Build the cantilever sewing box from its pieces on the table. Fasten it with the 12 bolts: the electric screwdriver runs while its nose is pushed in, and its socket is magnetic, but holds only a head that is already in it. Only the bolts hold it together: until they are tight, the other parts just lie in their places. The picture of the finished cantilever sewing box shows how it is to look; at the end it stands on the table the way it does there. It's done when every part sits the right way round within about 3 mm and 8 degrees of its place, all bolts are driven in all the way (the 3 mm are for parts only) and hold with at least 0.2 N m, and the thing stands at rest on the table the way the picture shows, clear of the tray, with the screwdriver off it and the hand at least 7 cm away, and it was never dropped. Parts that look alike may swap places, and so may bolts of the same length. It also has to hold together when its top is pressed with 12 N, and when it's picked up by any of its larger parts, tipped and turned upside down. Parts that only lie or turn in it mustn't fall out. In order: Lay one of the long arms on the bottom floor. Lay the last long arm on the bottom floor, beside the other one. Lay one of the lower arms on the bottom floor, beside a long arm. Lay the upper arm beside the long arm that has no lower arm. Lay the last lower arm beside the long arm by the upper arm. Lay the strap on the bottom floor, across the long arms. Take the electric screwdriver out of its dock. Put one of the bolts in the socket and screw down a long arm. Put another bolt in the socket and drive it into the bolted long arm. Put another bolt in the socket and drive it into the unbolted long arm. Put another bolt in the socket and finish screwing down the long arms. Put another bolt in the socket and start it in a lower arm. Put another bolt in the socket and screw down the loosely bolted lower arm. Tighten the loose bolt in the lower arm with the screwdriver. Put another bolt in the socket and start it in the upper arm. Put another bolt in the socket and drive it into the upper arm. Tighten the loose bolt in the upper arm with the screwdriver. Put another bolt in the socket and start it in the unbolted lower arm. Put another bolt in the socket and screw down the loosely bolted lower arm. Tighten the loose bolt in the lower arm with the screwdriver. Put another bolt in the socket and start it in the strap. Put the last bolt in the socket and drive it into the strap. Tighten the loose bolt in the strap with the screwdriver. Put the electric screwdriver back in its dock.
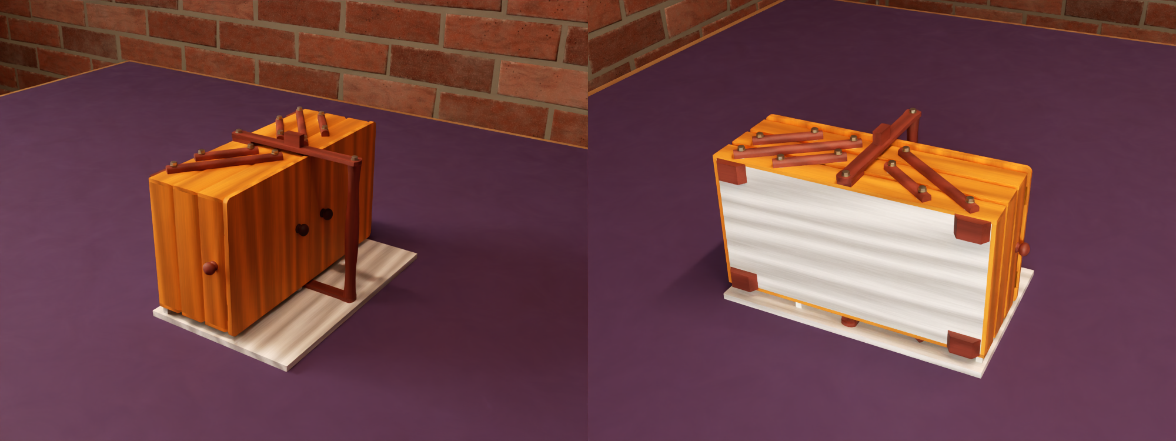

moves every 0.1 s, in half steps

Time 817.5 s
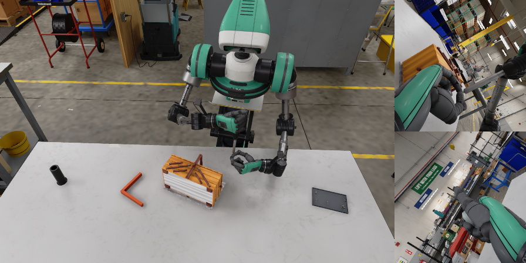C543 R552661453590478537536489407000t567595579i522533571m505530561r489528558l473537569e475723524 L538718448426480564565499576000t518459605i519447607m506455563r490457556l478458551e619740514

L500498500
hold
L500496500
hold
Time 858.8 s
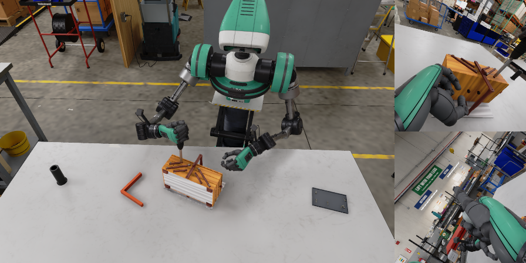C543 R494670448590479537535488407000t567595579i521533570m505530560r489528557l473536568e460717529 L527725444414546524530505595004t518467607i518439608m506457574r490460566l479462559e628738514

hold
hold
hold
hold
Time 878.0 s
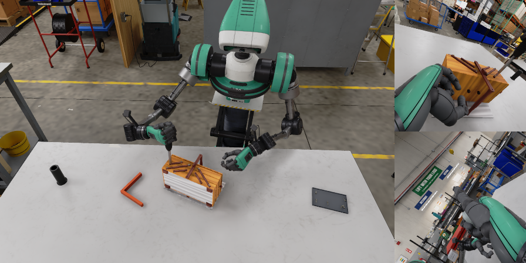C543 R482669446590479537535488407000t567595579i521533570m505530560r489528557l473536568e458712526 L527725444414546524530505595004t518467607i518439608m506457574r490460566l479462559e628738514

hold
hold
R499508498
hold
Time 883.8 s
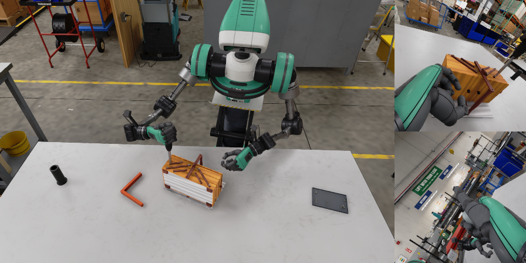C543 R483670446590479537535488407000t567595579i521533570m505530560r489528557l473536568e458712526 L527725444414546524530505595004t518467607i518439608m506457574r490460566l479462559e628738514

hold
hold
hold
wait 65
L502500499
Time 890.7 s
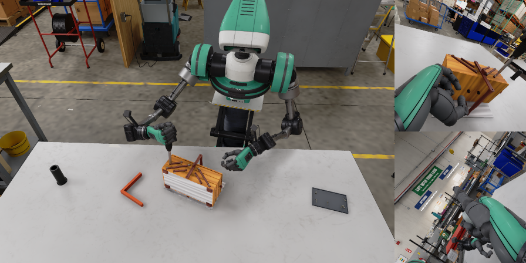C543 R483670446590479537535488407000t567595579i521533570m505530560r489528557l473536568e458712526 L527725444414546524530505595004t518467607i518439608m506457574r490460566l479462559e628738514

R499506498 L510494496
R499502498 L523490491501502497500i500501499
R499500498 L544494487498508492500i500501500
R500496500 L566502485494514487500
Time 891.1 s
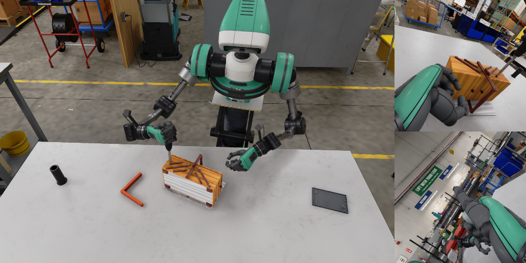C543 R483669446590479537535488407000t567595579i521533570m505530560r489528557l473536568e458712526 L533724442417549527533505594004t518467607i518439608m506457574r490460566l479462559e631737512

R500492500e495496503 L584512484491522482500t500498499i500502499m500500499l500499500
R500488500 L593516483491528477500t500494497i500505497m500500497r500500497l500499498e555464475
R501484502 L596518481490530476500t500491496i501508496l501500497
R503486501 L596518481488528477500m500500497r500500497l501500497
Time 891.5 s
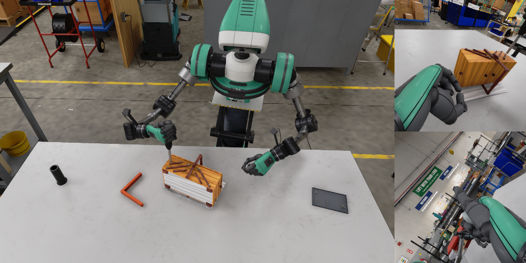C543 R482667446590478537535489407000t567595579i521533570m505530560r489528557l473536568e457711526 L553728439432564537551504586000t518460604i519445605m506457571r490460563l479461557e643730508

R503484501 L597518478487528480500t501494498i501505498m500500497r500500497l501500498
R510480501 L596516476487526480500t500505502i499495503m500500502r500500502l500500502
R534480505 L596516473488526481500t500506503m500500502r500499503l500500502
R564482508500498500500 L595514472487524482500m500500502r500499503
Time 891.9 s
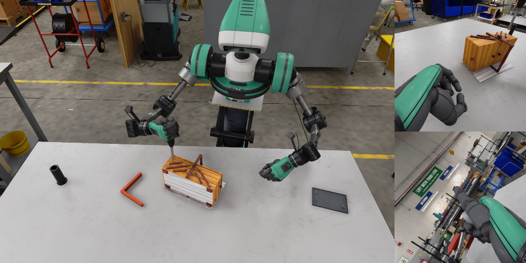C543 R487664446590478537535489407000t567595579i521533570m505530560r489528557l473536568e457711526 L574732434449575542566504575000t518463605i519442607m506457572r490460565l479461558e650722504

R583482510 L595514472485524483500m500500502r500500502l500500502
R593480511 L594514470485524483500
R596480511501500502500e515518505 L593514468486522485500
R596482511 L592516467486522485500
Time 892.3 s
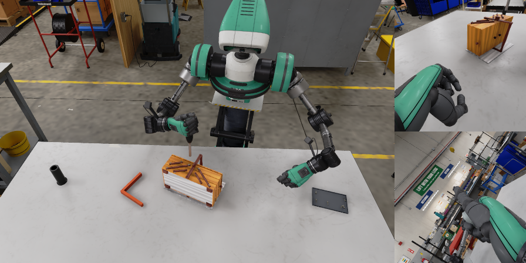C543 R506660449590478538536489407000t567595579i521533570m505530560r489528557l473536568e461716526 L594736428464584540578503563001t518465606i518441608m506457574r490460566l479461559e654716500

R596482511 L592518467484522486500
R599484512500498500500 L591520465484522486500
R598482510 L592522462484522489500
R598482510 L589524462484522489500
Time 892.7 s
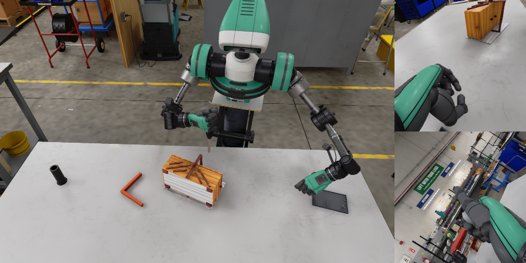C543 R527656451589477539537489408000t567595579i521533570m505530560r489528556l473536568e466718525 L614741420478591535587503549001t518465606i518441608m506457574r490460566l479461559e655711495

R598482510499500503500e518500484 L588524460484522489500
R595482509 L587526458482520490500
R588482509 L587526458482520490500
R578486508500500500500 L585530459481520488500
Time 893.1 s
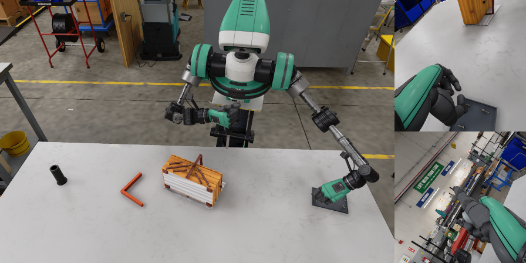C543 R546653453589478540538489408000t567595579i521533570m505530560r489528556l473536568e471719521 L632746411488596526593502536001t518465606i518441608m506457574r490460566l479461559e652704487

R554492507 L573530462484518489500
R528502504 L558532469488516491500
L533532482
R501502502 L510530494
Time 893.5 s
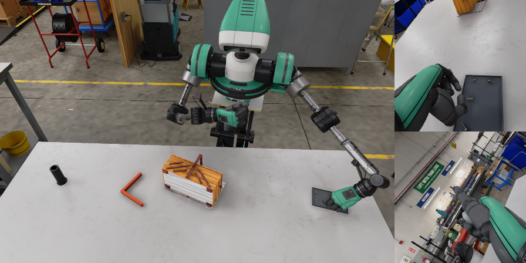C543 R551653453589477539538489408000t567595579i521533570m505530560r489528556l473536568e474719520 L643753406494598521596500527001t518465606i518441608m506457574r490460566l479461559e644694476

L501520497
hold
hold
hold
hold
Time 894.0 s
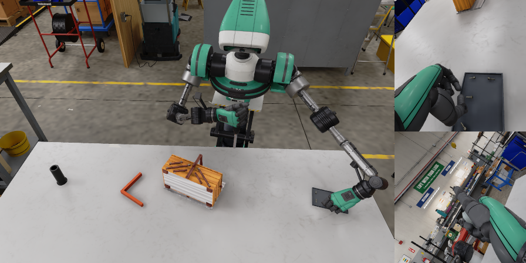C543 R552653453589477539538489408000t567595579i521533570m505530560r489528556l473536568e474719520 L643755405495598520596499527001t518465606i518441608m506457574r490460566l479461559e642693475

R500498500
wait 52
L499500503498502501500
L501508506498506501500
L504514510500510500500
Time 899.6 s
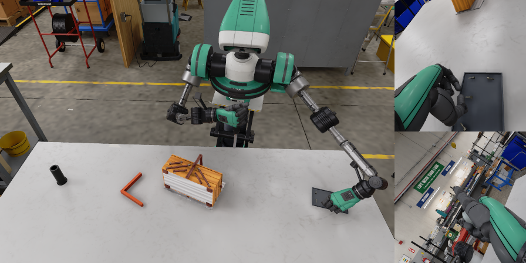C543 R552653453589478539538489408000t567595579i521533570m505530560r489528556l473536568e474719520 L643756406495598520597500525001t518465606i518441608m506457574r490460566l479461559e642693475

L502512508500510500500e476474480
L500504504
hold
hold
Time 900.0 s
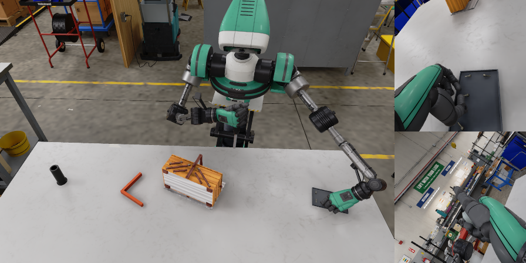C543 R552653453589477539538489408000t567595579i521533570m505530560r489528556l473536568e474719519 L643757407496598520598500521001t518465606i518441608m506457574r490460566l479461559e639690472

hold
hold
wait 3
L499502503
L499504503e498500501
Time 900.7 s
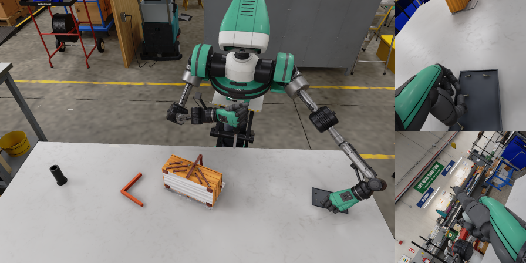C543 R552653453589478539538489408000t567595579i521533570m505530560r489528556l473536568e474719519 L643758407496598520598500521001t518465606i518441608m506457574r490460566l479461559e640691473

hold
hold
hold
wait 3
L500500500
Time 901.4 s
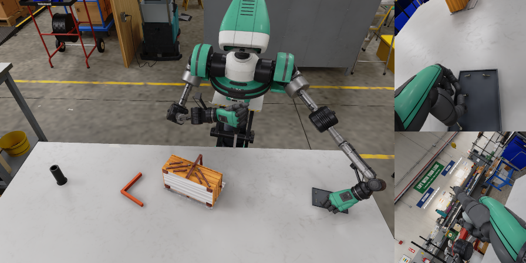C543 R552653453589477539538489408000t567595579i521533570m505530560r489528556l473536568e474719520 L643758407496598520598500521001t518465606i518441608m506457574r490460566l479461559e639690472

L500504500e494492494
hold
L500502500
hold
hold
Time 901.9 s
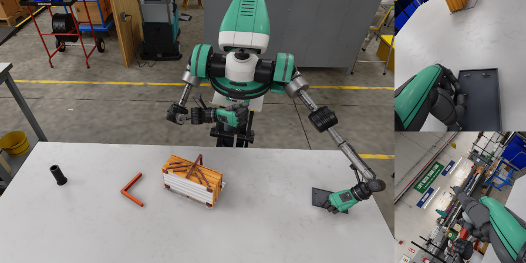C543 R552653453589478539538489408000t567595579i521533570m505530560r489528556l473536568e474719519 L643759407496598520598500521001t518465606i518441608m506457574r490460566l479461559e639690472

hold
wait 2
Le495492496
L499500503e493490497
hold
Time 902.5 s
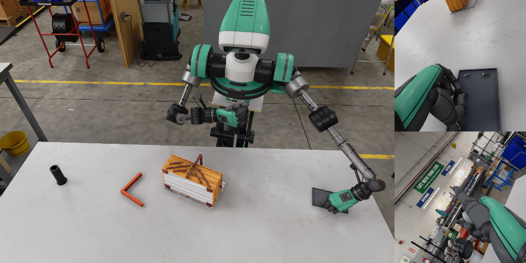C543 R552653453589477539538489408000t567595579i521533570m505530560r489528556l473536568e474719519 L643759407496598520598500521001t518465606i518441608m506457574r490460566l479461559e638689471

hold
hold
hold
hold
L500498500
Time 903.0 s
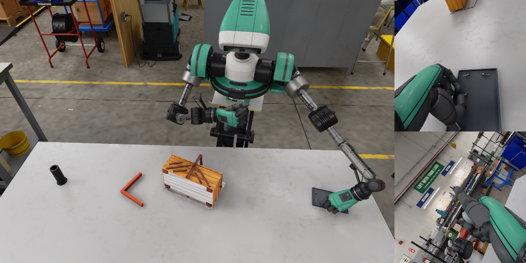C543 R552653453589477539538489408000t567595579i521533570m505530560r489528556l473536568e474719520 L643759407496598520598500521001t518465606i518441608m506457574r490460566l479461559e638689471

Lt500498500i500501500
hold
Lt500496498i500503498m500499498r500500498l500500498
Lt500496498i501504498m500500497r500500497l500500497
Lm500500497r500500497l501500497
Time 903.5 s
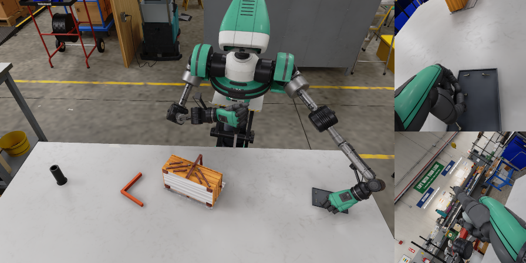C543 R552653453589477539538489408000t567595579i521533570m505530560r489528556l473536568e474719520 L643759407496598520598500521000t518461605i519444606m506457572r490460564l479461558e638689471

Lm500500497r500500497l501499497
Li500501500m500500497r500500497
Lt500499500i500501500m500500497r500500497l500500498
Lt500498500i500502500m500500497r500500497l500500498
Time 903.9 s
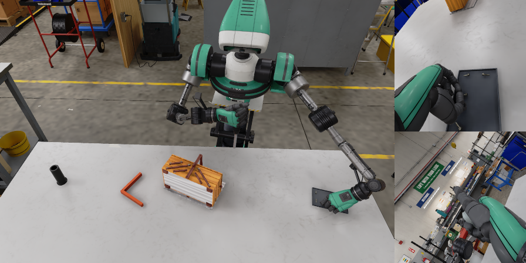C543 R552653453589477539538489408000t567595579i521533570m505530560r489528556l473536568e474719520 L643759407496598520598500521000t518459604i519445606m507457568r490460561l479460555e638689471

Lm500500497l500500498
Li500502500m500500497r500499497l500499498
Lt500498499
Lt500497499i500502499m500499498l500499499
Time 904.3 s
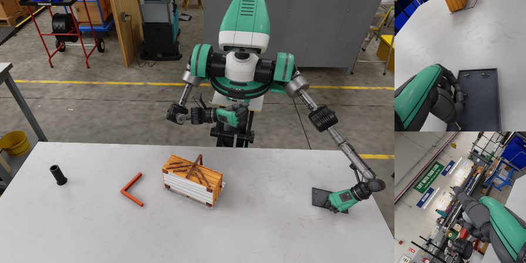C543 R552653453589477539538489408000t567595579i521533570m505530560r489528556l473536568e474719520 L643759407496598520598500521000t518458605i519446606m507456564r490459557l479459552e638689471

Li500502499r499499499
Lm500499499l500499499
Li500503499m500499499r500499499
Lr500499499
Lr500498499
hold
Lt500497499
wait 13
L500496500e507512507
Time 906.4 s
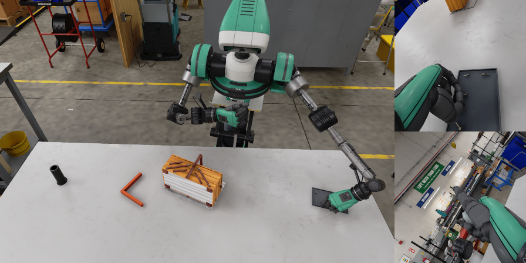C543 R552653453589477539538489408000t567595579i521533570m505530560r489528556l473536568e474719520 L643759407496598520598500521000t517458605i519447607m507455562r490457556l478458551e638689471

L500492500e522528520
L501490502
L499488503
hold
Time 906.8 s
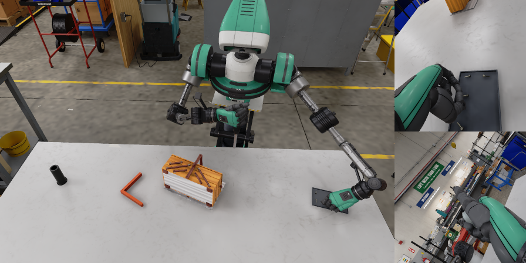C543 R552653453589478539538489408000t567595579i521533570m505530560r489528556l473536568e474719520 L643757407496598520598499521000t517458605i519447607m507455562r490457556l478458551e642694475

hold
L500498500
hold
hold
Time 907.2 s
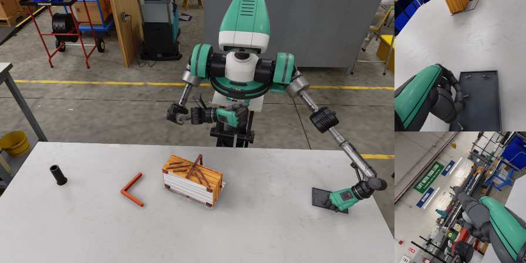C543 R552653453589478539538489408000t567595579i521533570m505530560r489528556l473536568e474719520 L643757407496598520598500521000t517458605i519447607m507455562r490457556l478458551e642693475

hold
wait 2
L501496497500502500500t500499499i500501499m500500502r500502502l500501501e483476484
L500494500500504500500t500504501i499497501m500501507r500502504l501502506e470458474
L500490500499504498500t500506501i499495501m500502510r500502509l501502505
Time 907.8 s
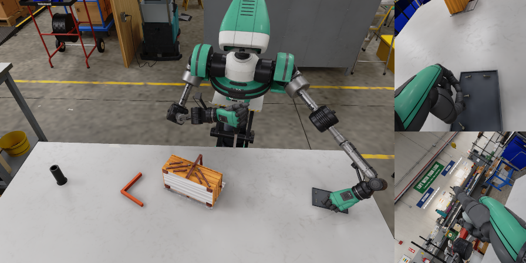C543 R552653453589477539538489408000t567595579i521533570m505530560r489528556l473536568e474719520 L643756407496598520598500520000t517460606i519445607m507456567r490459559l479460554e639689472

Ll500501506
Lm500500505
L501500502500502500500r500500502
Lt500501500l500500501
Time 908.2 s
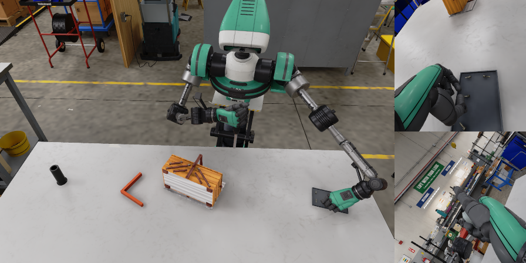C543 R552653453589477539538489408000t567595579i521533570m505530560r489528556l473536568e474719520 L643756407497598520598499518000t517464606i518442608m507457574r490459565l478461559e638688471

L500498500500500500500
hold
hold
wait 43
Le508510505
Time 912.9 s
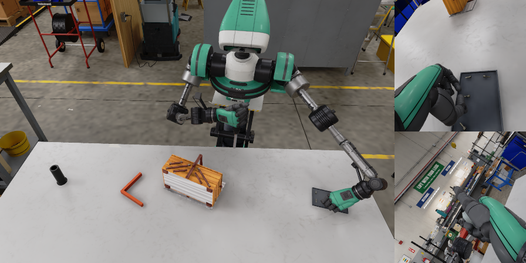C543 R552653453589477539538489408000t567595579i521533570m505530560r489528556l473536568e474719520 L643756407497598520598499518000t517464606i518442608m507457574r490459566l478461559e638688471

L499492503e529538524
L497484511
L499476522
L495476529
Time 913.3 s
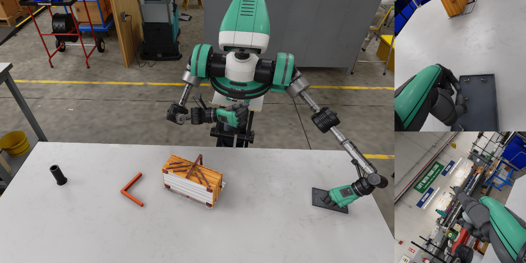C543 R552653453589478539538489408000t567595579i521533570m505530560r489528556l473536568e474719520 L643752410498598520598499518000t517464606i518442608m507456574r490459566l478461559e647697479

L492480536
L490486537
L492490529
L494492518
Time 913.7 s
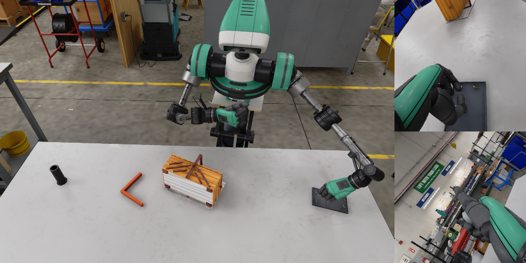C543 R552653453589478539538489408000t567595579i521533570m505530560r489528556l473536568e474719520 L641750416497598520598499518000t517464606i518442608m507456574r490459566l478461559e655703488

L496496509
hold
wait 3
L500498500
hold
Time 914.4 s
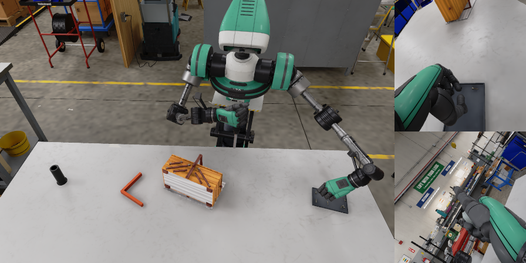C543 R552653453589477539538489408000t567595579i521533570m505530560r489528556l473536568e474719520 L641749417497598520598499518000t517464606i518442608m507456574r490459566l478461559e655704490

hold
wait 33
L501492502
L500484500
L504492483500496500500
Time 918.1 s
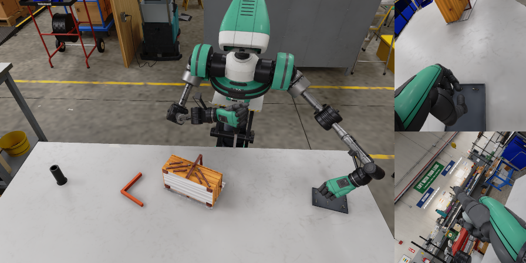C543 R552653453589478539538489408000t567595579i521533570m505530560r489528556l473536568e474719520 L641748416497598520598499519000t517464606i518442608m507456574r490459566l478461559e656703489

L510510463501492502500
L512522450501490502500
L512522448500488500500
L508522464
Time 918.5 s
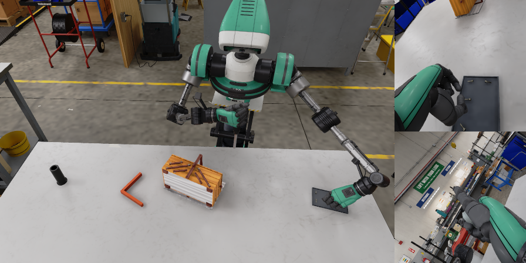C543 R552653453589477539538489408000t567595579i521533570m505530560r489528556l473536568e474719520 L643751408494598521597500525000t517464606i518442608m507456574r490459566l478461559e647697479

L503522486
L502518499
hold
hold
hold
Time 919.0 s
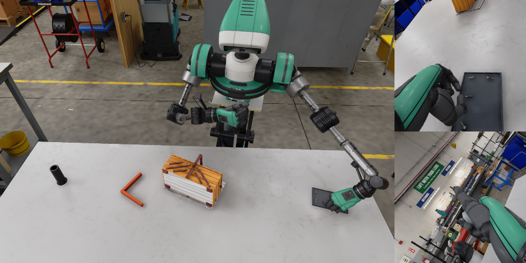C543 R552653453589477539538489408000t567595579i521533570m505530560r489528556l473536568e474719520 L643755406495598520597500526000t517464606i518442608m507456574r490459566l478461559e643693475

hold
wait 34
L501504502500502500500e483478484
L501510506500506500500e465456470
L498508508500508500500e466456472
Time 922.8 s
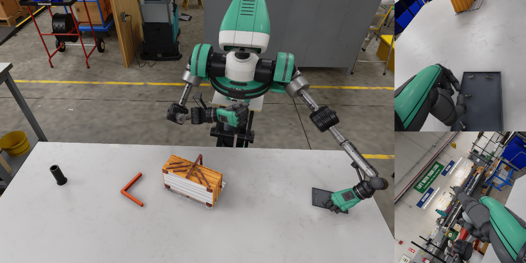C543 R552653453589478539538489408000t567595579i521533570m505530560r489528556l473536568e474719520 L644755406495598520597500525000t517464606i518442608m507456574r490459566l478461559e639689472

L499504506
hold
hold
hold
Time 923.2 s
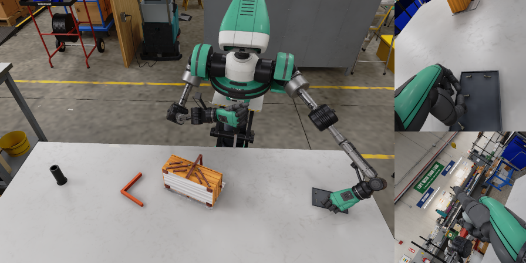C543 R552653453589478539538489408000t567595579i521533570m505530560r489528556l473536568e474719520 L643757407495598520597500523000t517464606i518442608m507456574r490459566l478461559e637686470

hold
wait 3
L501502502
L501504502e514520510
hold
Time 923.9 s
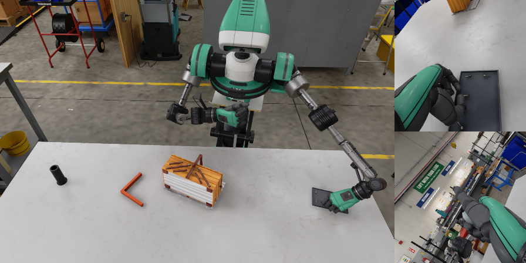C543 R552653453589477539538489408000t567595579i521533570m505530560r489528556l473536568e474719520 L643757407495598520597500522000t517464606i518442608m507456574r490459566l478461559e638688471

hold
hold
hold
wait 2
L501500502e504508502
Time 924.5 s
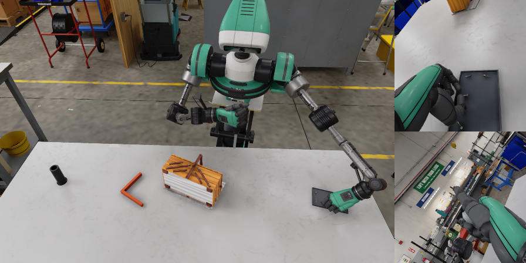C543 R552653453589477539538489408000t567595579i521533570m505530560r489528556l473536568e474719520 L643757407495598520597500523000t517464606i518442608m507456574r490459566l478461559e639689472

L499504503e508516509
Le509518511
hold
hold
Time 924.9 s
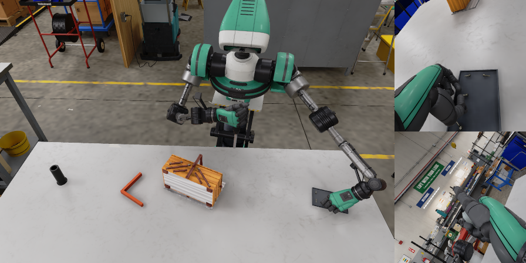C543 R552653453589477539538489408000t567595579i521533570m505530560r489528556l473536568e474719520 L643758407495598520597500523000t517464606i518442608m507456574r490459566l478461559e640691473

L498500501
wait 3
L501500502
L499504503502502499500
Le499500498
